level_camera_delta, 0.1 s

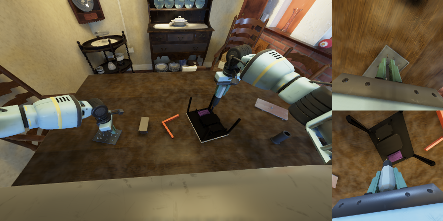R 304 414 478, 0 100 -1, -100 0 -6, 33. L -317 588 335, 0 100 0, 25 0 -97, 10. Base. Camera 629, 0 77 64, 100 0 0

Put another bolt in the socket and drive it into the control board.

R500497499500500500490 L500500500 B500500500
